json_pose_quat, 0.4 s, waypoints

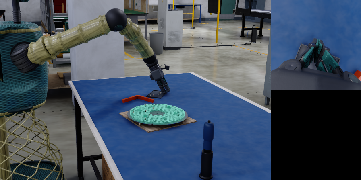R 898 -203 30, 38 -26 -89, -57 -82 0, 2. Base. Camera -30 -2162 646, 33 90 -27, 94 -35 0
{"arm": {"position": [0.898, -0.203, 0.030], "rotation": [0.071, 0.927, -0.289, 0.229], "gripper": 0.002}, "base": [0.000, 0.000, 0.000]}

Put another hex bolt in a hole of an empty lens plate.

{"arm": {"position": [0.898, -0.204, 0.034], "rotation": [0.071, 0.927, -0.289, 0.230], "gripper": 0.000}}
